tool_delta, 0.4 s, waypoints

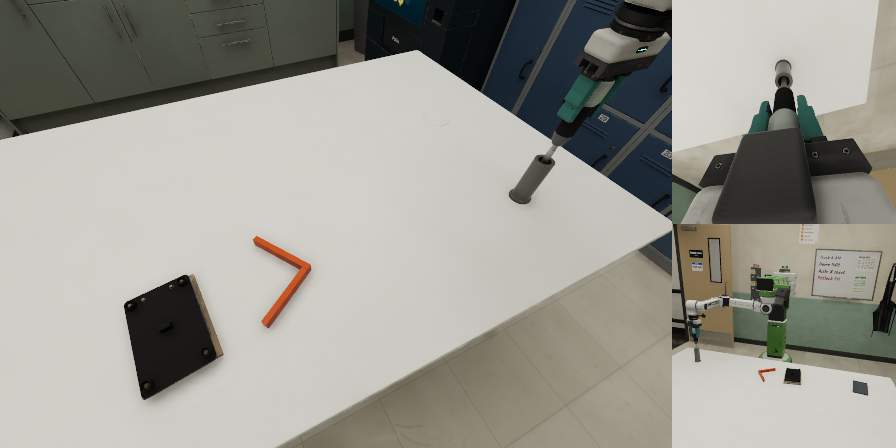R 426 286 477, 1 100 0, 95 -1 30, 37. Base. Head -25 52. Camera 506, 0 79 62, 100 0 0

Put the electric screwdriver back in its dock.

R500500537500500500463 B500500500 E500500
